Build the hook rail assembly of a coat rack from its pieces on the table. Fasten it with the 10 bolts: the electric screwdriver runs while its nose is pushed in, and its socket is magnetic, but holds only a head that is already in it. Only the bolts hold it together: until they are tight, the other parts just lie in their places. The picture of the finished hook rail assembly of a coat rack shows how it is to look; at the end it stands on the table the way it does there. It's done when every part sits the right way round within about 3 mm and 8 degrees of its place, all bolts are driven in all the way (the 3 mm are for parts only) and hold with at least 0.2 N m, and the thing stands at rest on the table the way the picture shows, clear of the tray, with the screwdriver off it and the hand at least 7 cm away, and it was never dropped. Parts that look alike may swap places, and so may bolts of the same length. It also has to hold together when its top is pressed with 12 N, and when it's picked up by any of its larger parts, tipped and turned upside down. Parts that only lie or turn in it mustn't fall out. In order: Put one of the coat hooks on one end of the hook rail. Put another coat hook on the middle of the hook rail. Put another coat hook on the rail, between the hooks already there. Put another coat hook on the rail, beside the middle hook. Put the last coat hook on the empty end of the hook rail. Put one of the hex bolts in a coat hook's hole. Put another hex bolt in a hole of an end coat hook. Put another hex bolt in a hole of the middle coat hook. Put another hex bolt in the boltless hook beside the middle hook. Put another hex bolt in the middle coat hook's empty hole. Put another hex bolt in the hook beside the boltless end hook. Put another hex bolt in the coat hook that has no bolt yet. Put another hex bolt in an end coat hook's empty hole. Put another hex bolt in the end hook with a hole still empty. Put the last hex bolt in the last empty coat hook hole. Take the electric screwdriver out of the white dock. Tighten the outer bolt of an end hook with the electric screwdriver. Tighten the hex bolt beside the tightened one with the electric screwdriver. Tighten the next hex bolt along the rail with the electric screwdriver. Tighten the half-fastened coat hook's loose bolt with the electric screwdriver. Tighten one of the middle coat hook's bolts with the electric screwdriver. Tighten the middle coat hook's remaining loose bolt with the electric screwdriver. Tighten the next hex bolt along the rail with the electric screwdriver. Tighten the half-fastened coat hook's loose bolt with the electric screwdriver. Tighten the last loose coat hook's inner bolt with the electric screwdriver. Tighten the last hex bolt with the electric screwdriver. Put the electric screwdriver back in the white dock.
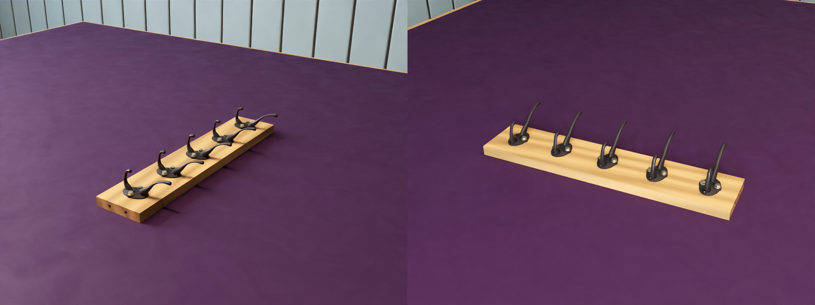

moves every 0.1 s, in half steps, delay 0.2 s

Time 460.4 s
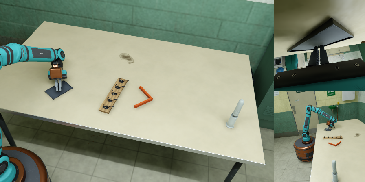C545 R390798537513558420599501517006

R547438486529518511500
R578450478536526516500
R602468475544528518500
R611480472549528517500
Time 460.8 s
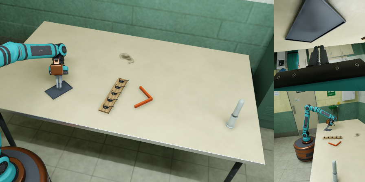C545 R393789536506566425599504511006

R612486472555526513500
R611490472560526509500
R612492471562524505500
R615494472564524500500
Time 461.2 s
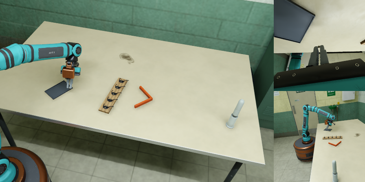C545 R411786532489583446599512498006

R617496473564524494500
R618496474565524489500
R618496474563524484500
R620496475562524478500
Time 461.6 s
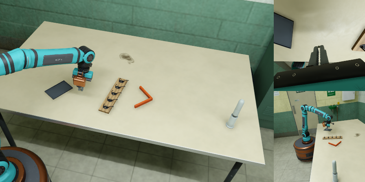C545 R429785528483596479598515489006

R621498472557526476500
R621500472552526473500
R619500471545526471500
R611502473537524473500
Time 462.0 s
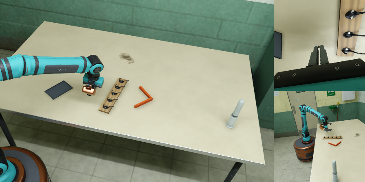C545 R448785524492599513598510480006

R593506476527520477500
R572510481518514482500
R544520488
R521526495504504494500
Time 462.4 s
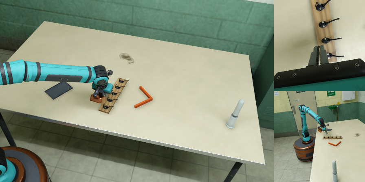C545 R466786520508594532595503470006

R506532498
R499532498
R497530499
R498526501
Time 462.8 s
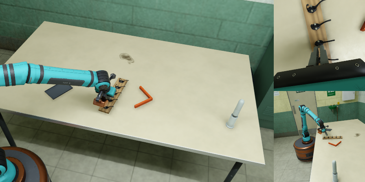C545 R470790519512593535595500467006

hold
R496508499
hold
R497498499
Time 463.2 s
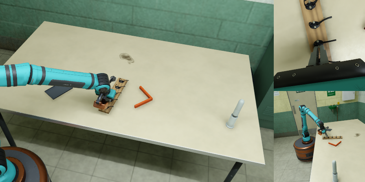C545 R470794519512593535594500467006

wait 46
R498502501
R498506501
R496510501
R496508501
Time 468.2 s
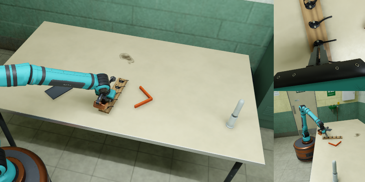C545 R470795519512593535594500467006

R496506501
hold
R498502501
hold
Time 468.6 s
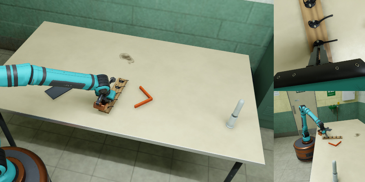C545 R470796519512593535594500467006

R498502501
hold
R497502499
hold
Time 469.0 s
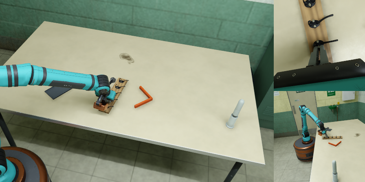C545 R470797519512593535594500467006

hold
R499498498
hold
R497498499
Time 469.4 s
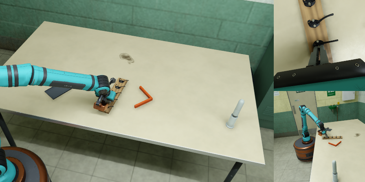C545 R470798519512593535594500467006

R497498499
hold
hold
hold
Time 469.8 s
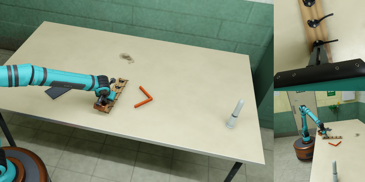C545 R470798519512593535594500467006

hold
hold
hold
hold
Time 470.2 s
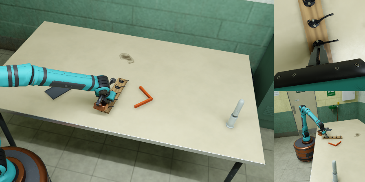C545 R470798519512593535594500467006

hold
hold
R497496499500500500505
hold
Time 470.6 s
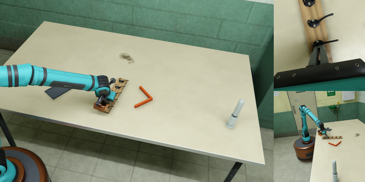C545 R470798519512593535594500467006

hold
hold
hold
R497494499
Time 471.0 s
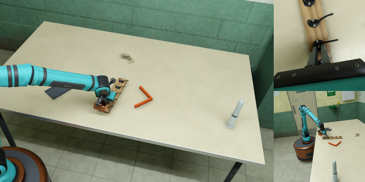C545 R470798519512593535594500467011

R499492496
R498486494
R497482492
R495478493
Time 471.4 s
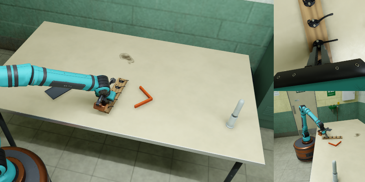C545 R470797519512593535594500467011

R496480495
R497484497
R497490497
hold
